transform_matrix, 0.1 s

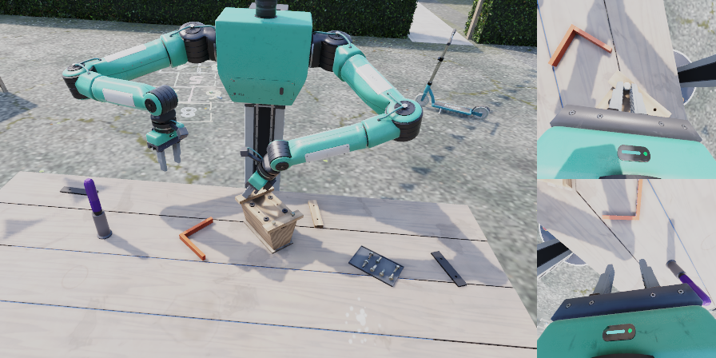R 479 -253 1011, 0 1 -100, 87 -50 0, 46. L 453 -14 898, -19 -48 -86, -93 36 0, 14. Base. Camera 1412 95 1659, -81 -4 -59, -7 100 4
right matrix: 0.499 0.866 0.002 0.479 0.866 -0.499 0.011 -0.253 0.010 -0.003 -1.000 1.011; gripper: 0.046
left matrix: -0.310 -0.932 -0.189 0.453 -0.801 0.363 -0.476 -0.014 0.512 0.003 -0.859 0.898; gripper: 0.014
base: 0.000 0.000 0.000

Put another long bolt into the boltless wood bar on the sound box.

right matrix: 0.499 0.866 0.002 0.479 0.866 -0.499 0.010 -0.253 0.009 -0.003 -1.000 1.011
left matrix: -0.311 -0.932 -0.188 0.453 -0.797 0.363 -0.482 -0.014 0.518 0.000 -0.856 0.898; gripper: 0.029
